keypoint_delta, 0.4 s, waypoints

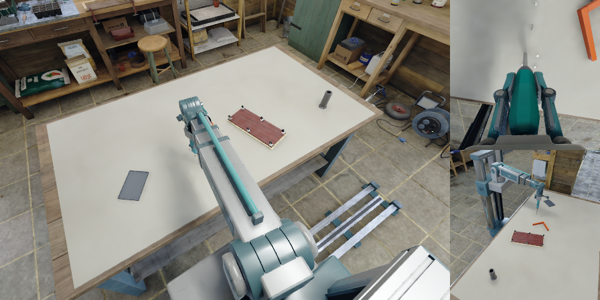R -122 762 599, 1 100 -2, 68 1 74, 28. Base. Camera 902, 0 79 61, 100 0 0

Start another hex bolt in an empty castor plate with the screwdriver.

R501499500518501522480501480
